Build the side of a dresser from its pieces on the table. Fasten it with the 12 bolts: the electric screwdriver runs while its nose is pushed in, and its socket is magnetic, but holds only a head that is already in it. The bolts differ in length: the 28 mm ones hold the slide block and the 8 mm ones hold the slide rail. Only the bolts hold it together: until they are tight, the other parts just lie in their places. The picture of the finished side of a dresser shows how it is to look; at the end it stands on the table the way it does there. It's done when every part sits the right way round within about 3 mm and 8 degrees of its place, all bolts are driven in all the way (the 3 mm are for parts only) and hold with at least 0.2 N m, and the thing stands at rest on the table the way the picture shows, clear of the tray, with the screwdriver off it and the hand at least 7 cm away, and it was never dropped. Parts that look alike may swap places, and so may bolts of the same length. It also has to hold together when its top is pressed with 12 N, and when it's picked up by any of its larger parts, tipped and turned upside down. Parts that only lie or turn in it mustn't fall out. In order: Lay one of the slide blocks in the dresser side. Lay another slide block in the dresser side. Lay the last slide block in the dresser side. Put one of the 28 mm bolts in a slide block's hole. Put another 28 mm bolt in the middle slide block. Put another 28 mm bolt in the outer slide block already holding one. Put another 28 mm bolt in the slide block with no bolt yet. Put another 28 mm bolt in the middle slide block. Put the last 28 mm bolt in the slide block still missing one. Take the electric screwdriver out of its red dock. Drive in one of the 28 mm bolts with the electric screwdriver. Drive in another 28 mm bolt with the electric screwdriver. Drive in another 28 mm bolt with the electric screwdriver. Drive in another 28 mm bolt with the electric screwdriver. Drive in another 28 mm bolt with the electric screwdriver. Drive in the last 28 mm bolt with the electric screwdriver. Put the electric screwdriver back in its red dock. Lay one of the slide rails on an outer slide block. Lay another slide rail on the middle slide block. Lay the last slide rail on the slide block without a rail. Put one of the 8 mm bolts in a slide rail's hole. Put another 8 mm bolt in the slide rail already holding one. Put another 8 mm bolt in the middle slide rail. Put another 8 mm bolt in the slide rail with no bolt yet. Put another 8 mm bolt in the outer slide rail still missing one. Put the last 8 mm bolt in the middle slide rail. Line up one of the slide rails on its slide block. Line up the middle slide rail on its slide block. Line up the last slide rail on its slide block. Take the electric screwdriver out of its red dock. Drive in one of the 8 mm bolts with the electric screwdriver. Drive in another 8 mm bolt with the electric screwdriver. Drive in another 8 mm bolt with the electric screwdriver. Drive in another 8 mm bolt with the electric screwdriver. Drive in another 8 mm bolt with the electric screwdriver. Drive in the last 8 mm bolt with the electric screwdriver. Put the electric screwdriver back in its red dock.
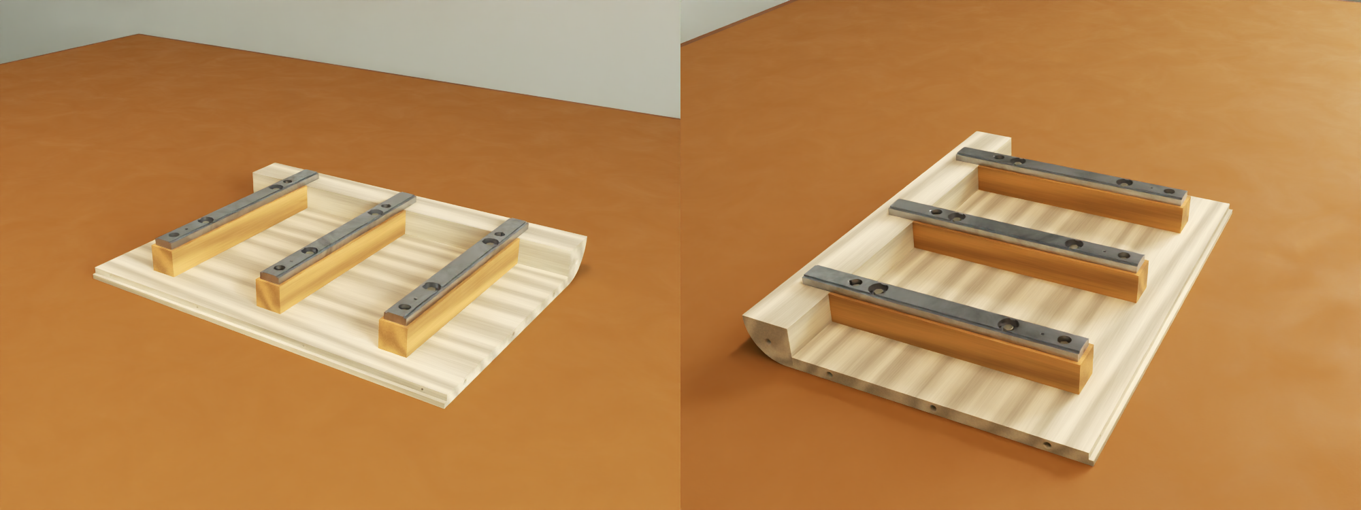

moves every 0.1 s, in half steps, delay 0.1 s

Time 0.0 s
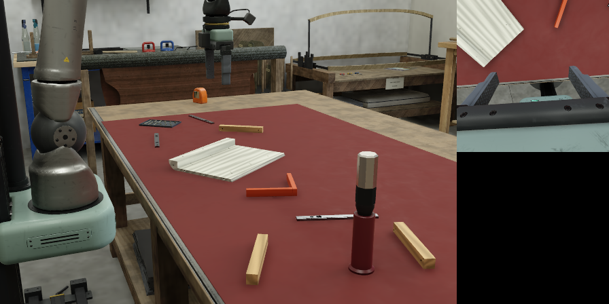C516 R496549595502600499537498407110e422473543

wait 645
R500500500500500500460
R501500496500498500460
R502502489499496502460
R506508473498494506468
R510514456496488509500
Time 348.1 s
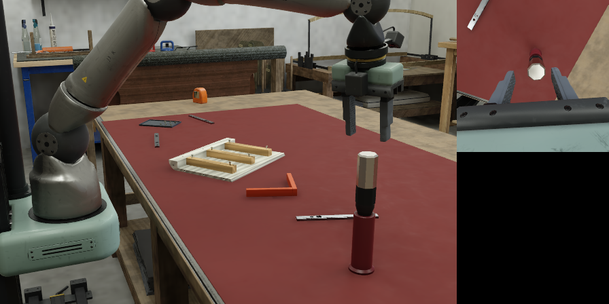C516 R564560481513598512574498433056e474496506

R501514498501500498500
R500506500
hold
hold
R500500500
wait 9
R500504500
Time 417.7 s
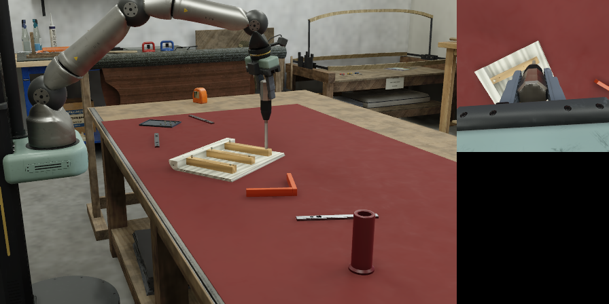C516 R531573665523596514559498419033e430503661

R474502481511500483500
R473504480511500483500
R474506481511500483500
R474508481510500485500
R474508481510500485500
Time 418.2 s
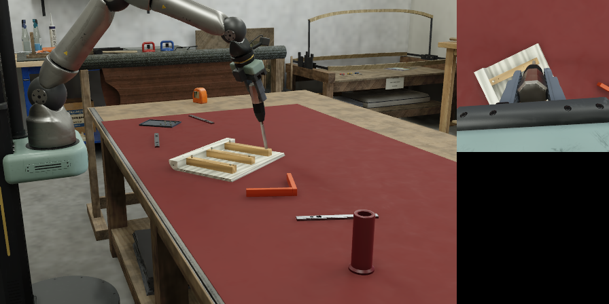C516 R524573660539588526559498419033e418492653

R474510481510500485500
R476510482509500487500
R481506485507500490500
R485500490503500495500
R486486496500498500500
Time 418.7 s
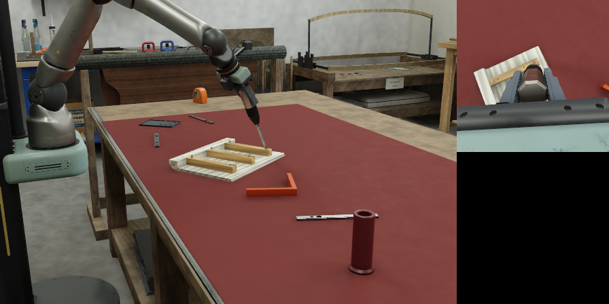C516 R518575655550580534558498419033e410488646

R487470508496494502500
R483460525493488507500
R478456543489482512500
R476462558487476516500
R476470565484472516500
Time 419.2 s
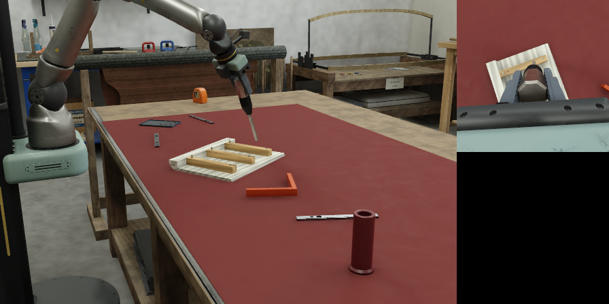C516 R513566664538586533569497428033e407485652

R473478569483470518500
R475486567482472517500
R476496565481472514500
R476506565481472514500
R478516558483476511500
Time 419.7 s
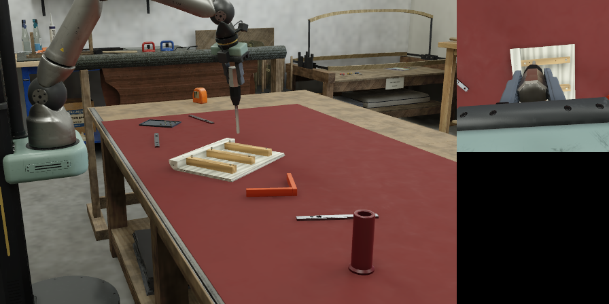C516 R506564682516596524586499449033e411486661

R484522542487482506500
R489522524492490504500
R495514511
R499506504500498500500
hold
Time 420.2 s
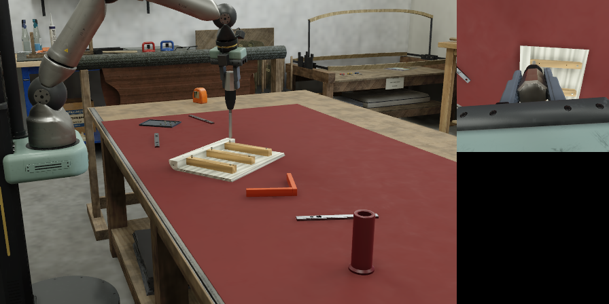C516 R503569689511598519591498458033e413488664

hold
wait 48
R499498497
R498500496
R497502493
R496502492
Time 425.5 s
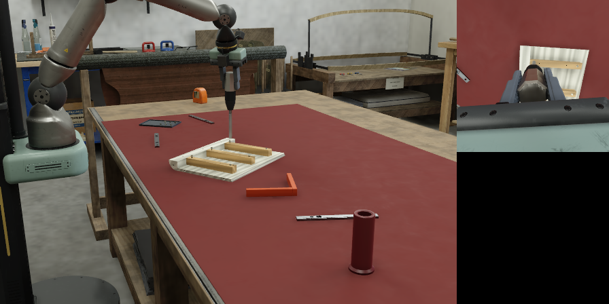C516 R503569688511598519591498458033e412487664

R496504492
R498504496
R501502498
R501502498
R500502500
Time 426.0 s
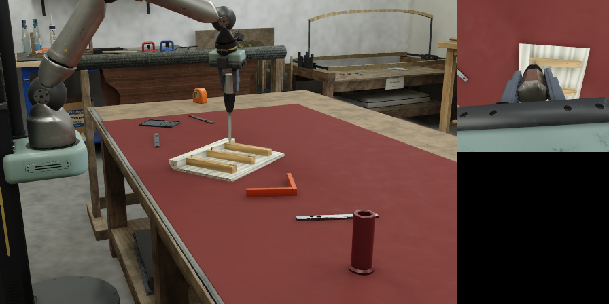C516 R502570687511598519591498458033e412487663

R500504500
R499506502
R499508502
R499508502
R502510501
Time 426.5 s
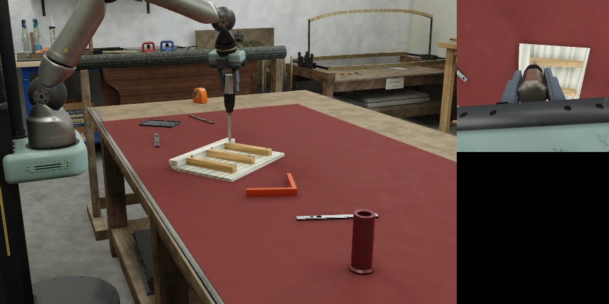C516 R502571687511598519591498458033e412487663

R502510501
R500508500
R500508500
R500508500
R500508500
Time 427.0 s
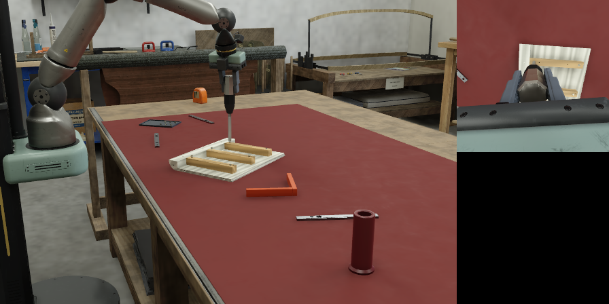C516 R502572687511598519591498458033e413488663

R500508500
R500510500
hold
hold
hold
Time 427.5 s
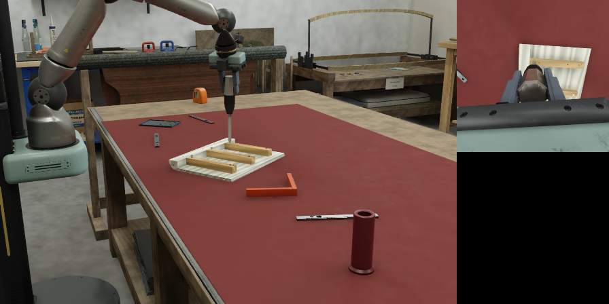C516 R502572687511598519591498458033e413488663

R500510500
hold
hold
hold
R500510500
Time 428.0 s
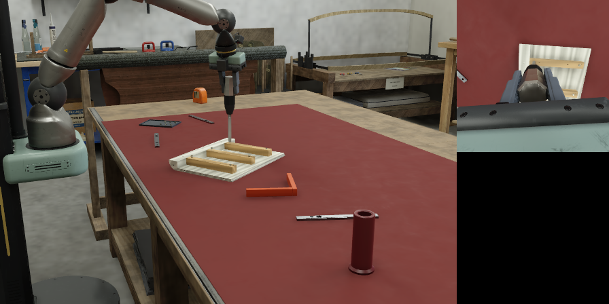C516 R502572687511598519591498458033e413488663

hold
hold
R500510500
hold
R500512500
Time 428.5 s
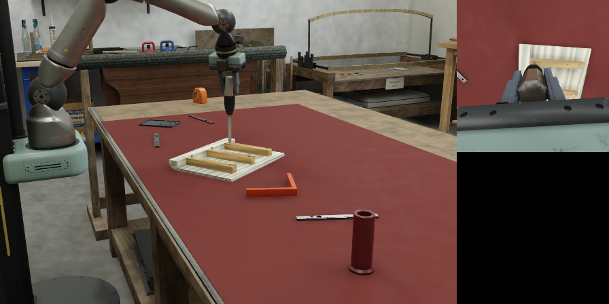C516 R502573687511598519591498458033e413488663

hold
hold
hold
R500512500
hold
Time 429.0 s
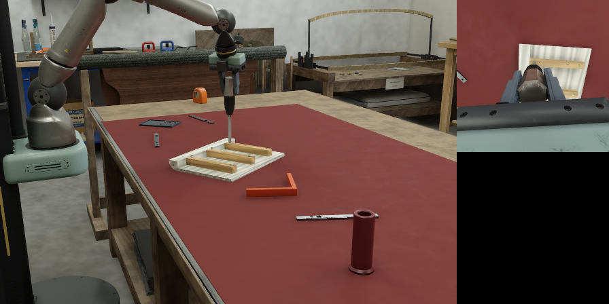C516 R502573687511597519591498458033e413488663

hold
R500512500
hold
R500514500
hold
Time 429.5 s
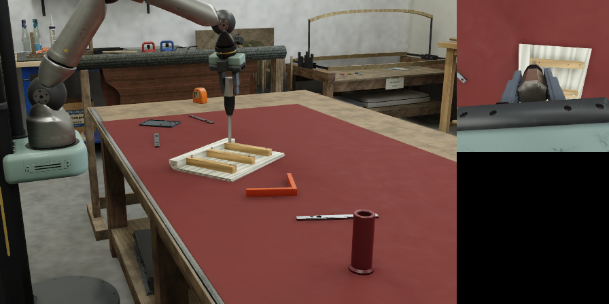C516 R502573687511597519591498458033e413488663

hold
R500514500
hold
R500514500
hold
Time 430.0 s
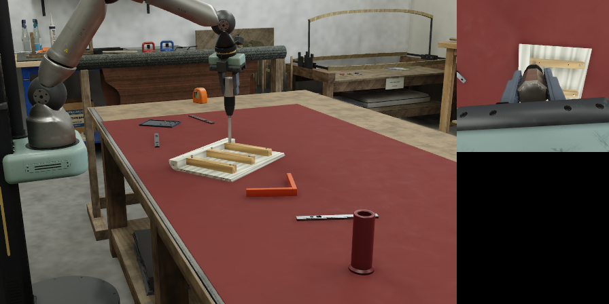C516 R502573687511597519591498458033e413488663

R500516500
hold
hold
hold
hold
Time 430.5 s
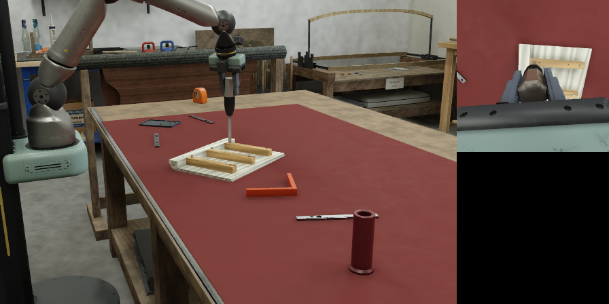C516 R502573687511597519591498458033e413488663

hold
hold
hold
hold
hold
